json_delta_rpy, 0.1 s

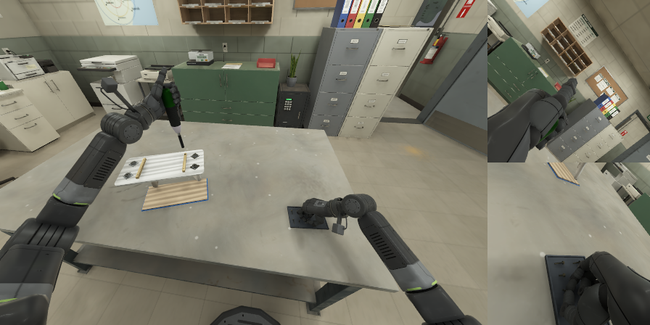R 475 -193 762, -2 3 -100, 56 83 1, 0, tips 18 40 106, 19 54 107, 6 43 68, -10 41 61, -22 40 55. L 635 276 1211, 54 -84 9, -83 -55 -13, 0, tips 65 -95 80, 22 -42 78, 5 -40 77, -11 -36 75, -29 -44 76. Base. Head 7 38. Camera 105 12 1377, 75 10 -65, 13 -99 -1

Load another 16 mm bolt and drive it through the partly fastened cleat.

{"right": {"position": {"x": 0.0, "y": 0.1, "z": 3.0}}, "left": {"position": {"x": -4.0, "y": -9.6, "z": 0.0}, "rotation": {"roll": 0.0, "pitch": 0.0, "yaw": -1.0}, "grip": 0.01}}
